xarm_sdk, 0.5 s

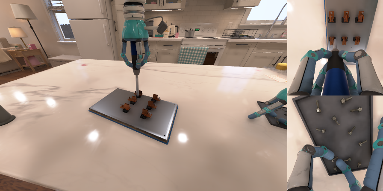R 442 -448 2, 0 0 -100, -100 -6 0, 11, tips 0 -12 111, 96 0 108, 0 12 111, -93 0 111. L 518 63 165, -2 -1 -100, -91 -41 2, 23, tips 0 19 122, 18 0 122, 0 -18 121, -19 0 121. Base. Camera 165 8 265, 83 7 -56, 8 -100 0
right.set_servo_cartesian([442.5, -447.9, 1.6, -179.9, -0.1, -86.7])
right.set_gripper_position(71)
right.move_thumb(0.0, -11.8, 110.6)
right.move_index(96.3, 0.0, 108.4)
right.move_middle(0.0, 12.2, 110.5)
right.move_ring(-93.0, 0.0, 111.4)
left.set_servo_cartesian([517.9, 63.2, 164.8, 178.7, -0.3, -65.8])
left.set_gripper_position(155)
left.move_thumb(0.0, 18.6, 122.0)
left.move_index(17.7, 0.0, 121.7)
left.move_middle(0.0, -17.8, 121.5)
left.move_ring(-18.8, 0.0, 121.4)
base.move(0.0, 0.0, 0.0)

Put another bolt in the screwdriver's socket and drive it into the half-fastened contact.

right.set_servo_cartesian([441.3, -447.7, -3.9, -180.0, -0.1, -86.7])
right.set_gripper_position(0)
right.move_thumb(0.0, -4.3, 111.1)
right.move_index(96.8, 0.0, 108.0)
right.move_middle(0.0, 5.1, 111.0)
right.move_ring(-95.9, 0.0, 108.5)
left.set_servo_cartesian([518.0, 63.0, 165.2, 178.7, -0.3, -65.8])
left.set_gripper_position(55)
left.move_thumb(0.0, -7.3, 105.9)
left.move_index(-19.3, 2.0, 90.7)
left.move_middle(-1.0, 19.2, 89.5)
left.move_ring(19.2, 2.0, 87.4)
